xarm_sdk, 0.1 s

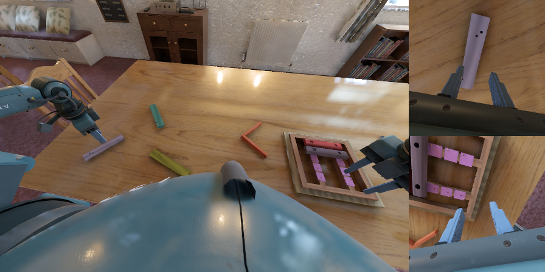R 299 -370 131, 0 0 -100, -88 -47 0, 46. L 349 478 59, 0 0 -100, 59 81 0, 46. Base. Camera 102 13 488, 59 11 -80, 18 -98 0
right.set_servo_cartesian([298.8, -369.9, 131.4, -180.0, 0.1, -62.0])
right.set_gripper_position(356)
left.set_servo_cartesian([349.2, 478.3, 58.8, 179.9, 0.3, 143.9])
left.set_gripper_position(352)
base.move(0.0, 0.0, 0.0)

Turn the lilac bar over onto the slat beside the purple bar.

right.set_servo_cartesian([299.1, -369.6, 131.2, -180.0, 0.1, -62.0])
left.set_servo_cartesian([345.3, 471.5, 40.8, 179.9, 0.3, 143.8])
